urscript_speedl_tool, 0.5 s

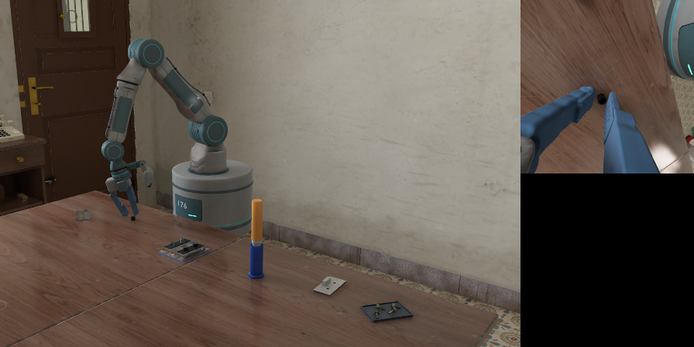R -470 713 2008, 26 96 2, 96 -26 6, 21. Base. Camera 1505, 0 27 96, 100 -1 0

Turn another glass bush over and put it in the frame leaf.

speedl(in_tool([0.004, 0.003, 0.040, -0.03, 0.00, 0.00]), a=5)
rq_move(196)
set_base([0.000, 0.000, 0.000])
